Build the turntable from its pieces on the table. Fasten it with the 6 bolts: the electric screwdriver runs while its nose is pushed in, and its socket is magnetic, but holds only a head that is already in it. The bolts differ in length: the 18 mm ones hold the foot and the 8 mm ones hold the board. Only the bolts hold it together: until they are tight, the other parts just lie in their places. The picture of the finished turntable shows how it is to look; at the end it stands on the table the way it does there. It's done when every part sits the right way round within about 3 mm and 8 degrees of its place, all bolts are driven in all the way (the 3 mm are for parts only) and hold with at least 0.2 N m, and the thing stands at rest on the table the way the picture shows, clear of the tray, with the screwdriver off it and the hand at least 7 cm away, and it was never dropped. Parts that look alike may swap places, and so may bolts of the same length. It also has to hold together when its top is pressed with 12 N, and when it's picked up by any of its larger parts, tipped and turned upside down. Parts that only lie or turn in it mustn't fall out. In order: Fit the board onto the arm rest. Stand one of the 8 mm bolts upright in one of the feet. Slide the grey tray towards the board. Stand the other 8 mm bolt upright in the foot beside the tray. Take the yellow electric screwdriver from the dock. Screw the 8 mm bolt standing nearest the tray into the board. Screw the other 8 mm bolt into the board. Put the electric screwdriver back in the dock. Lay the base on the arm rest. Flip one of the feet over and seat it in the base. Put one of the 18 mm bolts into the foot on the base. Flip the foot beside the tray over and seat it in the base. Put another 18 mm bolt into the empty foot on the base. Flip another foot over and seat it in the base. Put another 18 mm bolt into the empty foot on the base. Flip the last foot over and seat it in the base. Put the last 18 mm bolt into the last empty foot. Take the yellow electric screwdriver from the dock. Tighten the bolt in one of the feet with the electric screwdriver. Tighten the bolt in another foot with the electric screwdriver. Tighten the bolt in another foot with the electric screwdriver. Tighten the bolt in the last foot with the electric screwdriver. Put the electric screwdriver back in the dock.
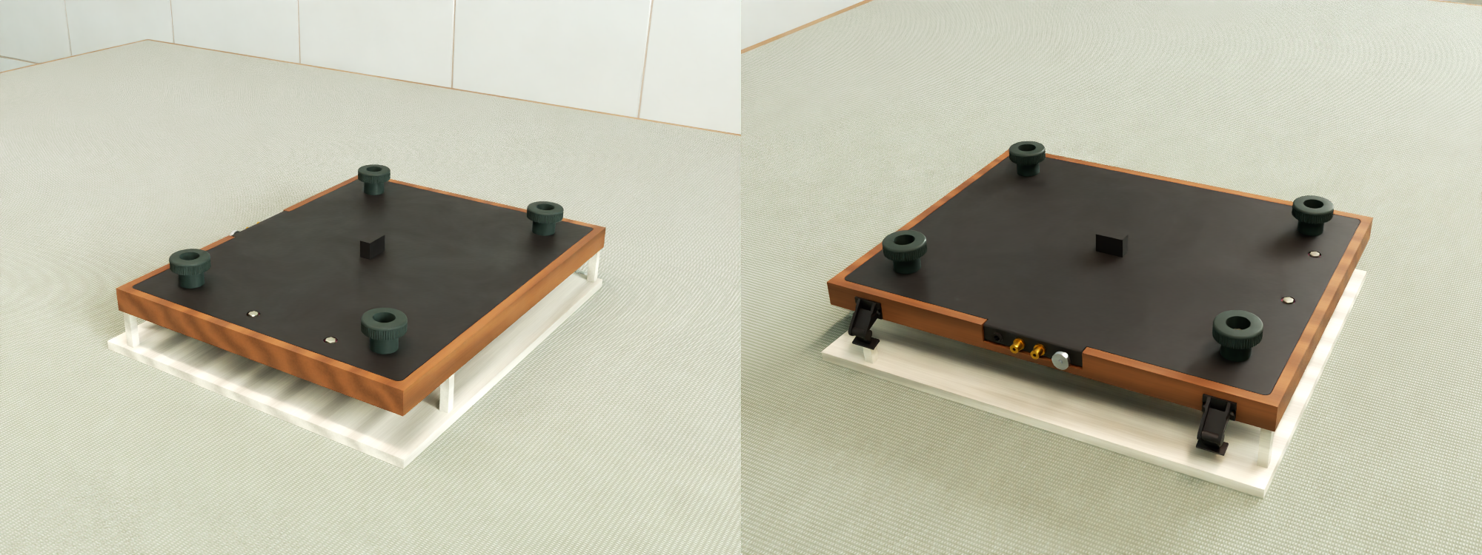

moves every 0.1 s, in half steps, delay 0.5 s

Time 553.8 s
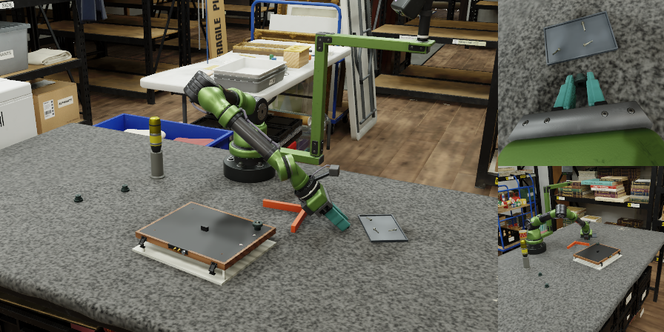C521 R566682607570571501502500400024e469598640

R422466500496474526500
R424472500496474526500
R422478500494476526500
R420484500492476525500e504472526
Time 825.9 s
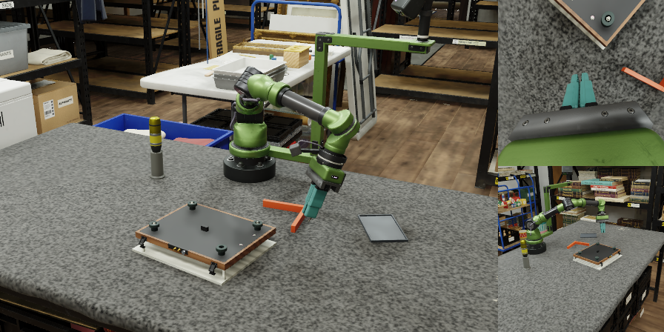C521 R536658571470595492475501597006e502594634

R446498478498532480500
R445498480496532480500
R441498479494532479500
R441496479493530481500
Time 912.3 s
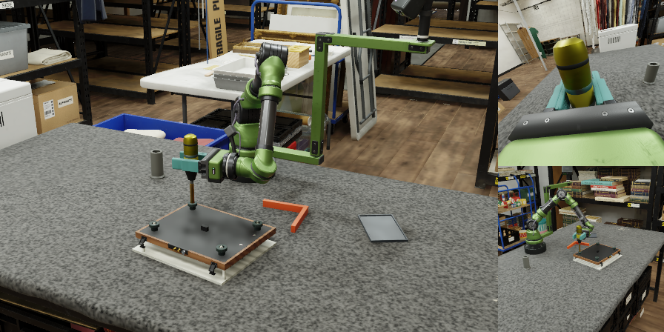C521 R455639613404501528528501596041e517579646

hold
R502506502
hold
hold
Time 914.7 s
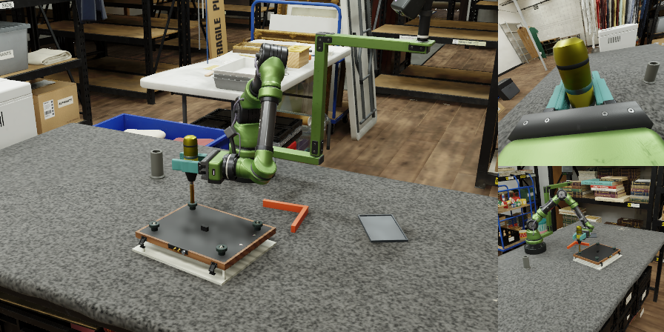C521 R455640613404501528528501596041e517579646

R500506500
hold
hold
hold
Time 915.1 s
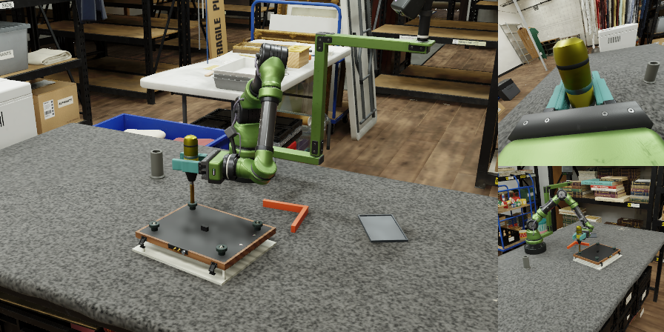C521 R455640613404501528528502596041e517579646

hold
hold
hold
hold
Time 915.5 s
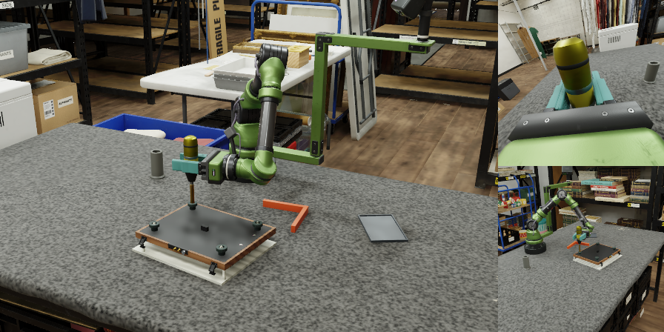C521 R455640613404501528528501596041e517579646

R500506500
hold
hold
hold
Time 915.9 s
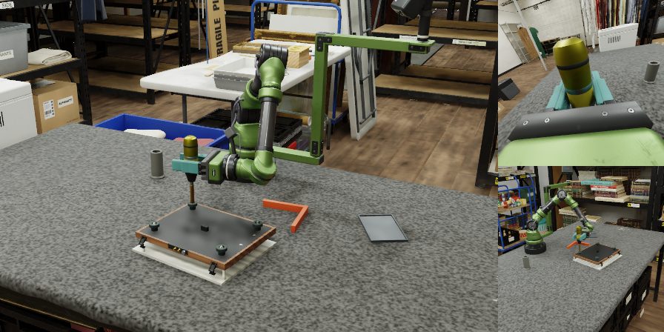C521 R455640613404501528528501596041e517579646

hold
hold
hold
hold
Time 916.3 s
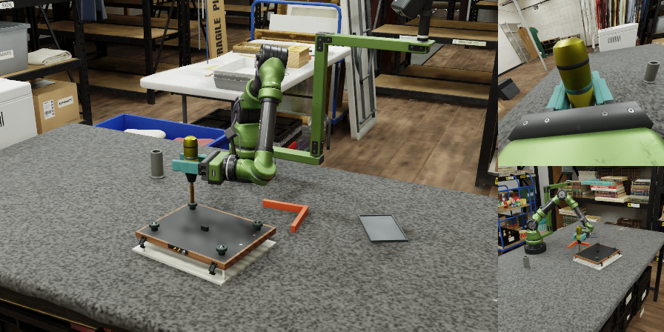C521 R455640613404501528528501596041e517579646

hold
R500504502500502500500
hold
hold
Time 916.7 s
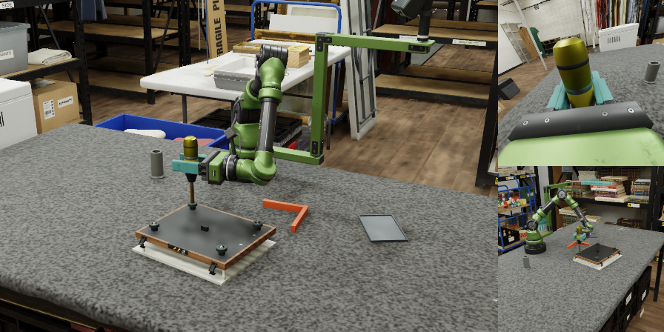C521 R455640613404501527527501596041e517579646

hold
hold
hold
hold
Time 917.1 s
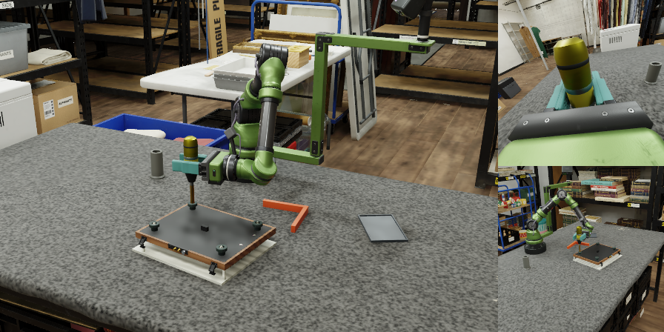C521 R455640613403500526526501597041e517579646

hold
hold
hold
hold
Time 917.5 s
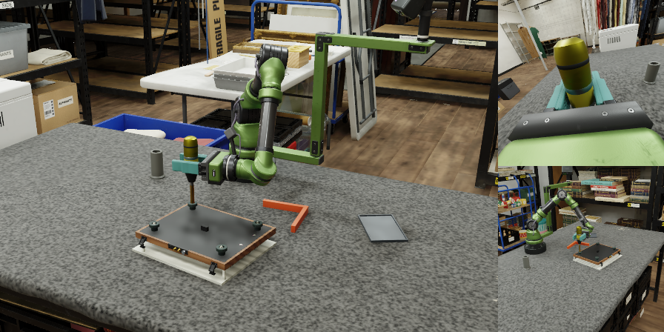C521 R455640613404501528528501596041e517580646

R500500500
R500496498500498500500
R500496498500494500500
R500496498500492500500
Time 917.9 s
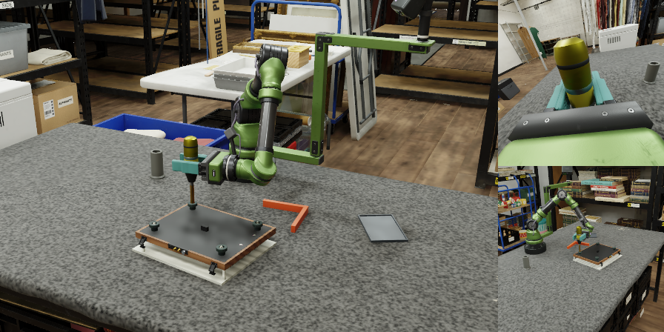C521 R455640613404501528528501596041e517580646

R500496498500494500500
R500494498500496500500
R500490500
hold
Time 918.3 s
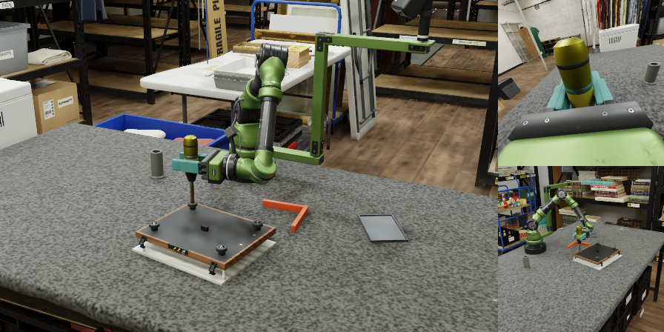C521 R455640613403500526526501597041e517579646

R498496500
hold
hold
hold
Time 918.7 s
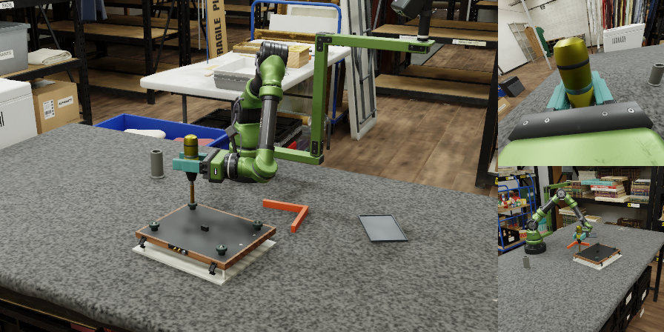C521 R455639613403500523523501597041e517578647

hold
hold
hold
hold
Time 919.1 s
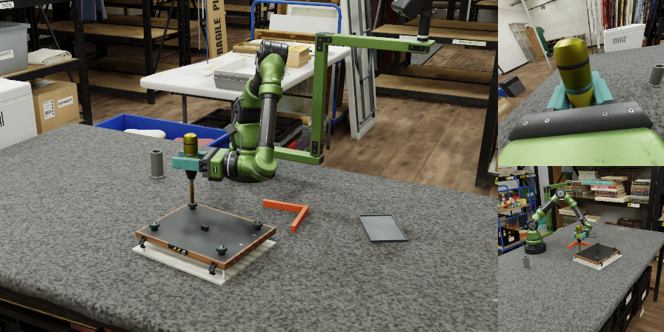C521 R455638613403500523523501597041e517577648

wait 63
R500494498
R496480494
R493470489500498500500
R487474481
R482484473500496500500
R475490462500496500500
R469494456500494500500
R466496449500494500500
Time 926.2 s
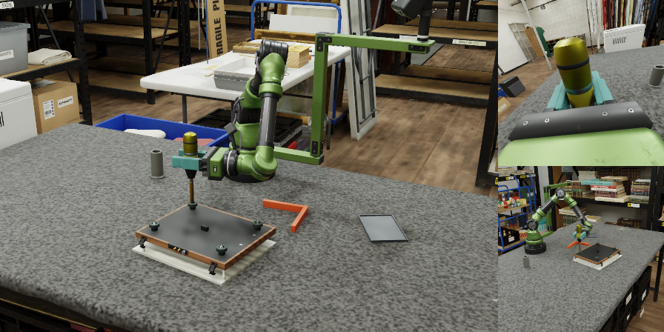C521 R454636612403500523523501597041e516576649

R470498450500494500500
R475498458500494500500
R475498462500494500500
R468498451500494498500e475518480
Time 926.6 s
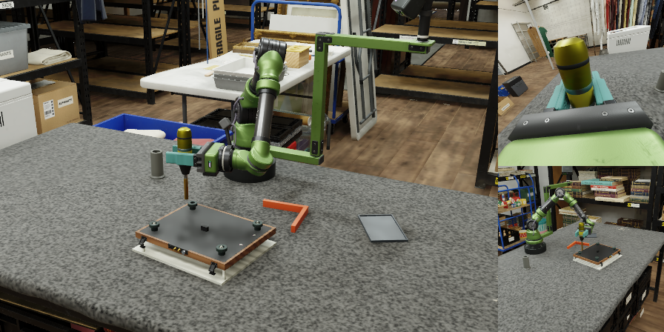C521 R450633605402500520520501598041e515578647

R460500443500494498500
R462500443500494500500
R470502452500494500500
R482508469500494500500
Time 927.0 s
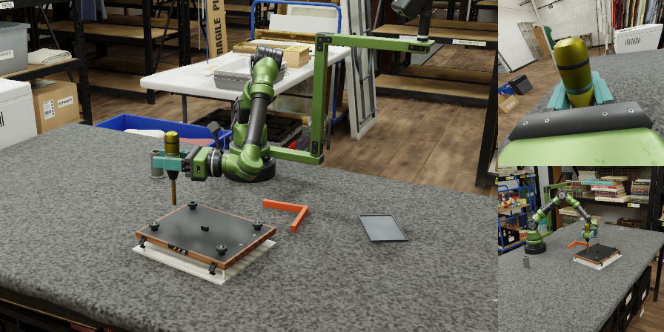C521 R444632595401500516516501599041e512582643

R491512485
R496512494
R498508498
R500504500
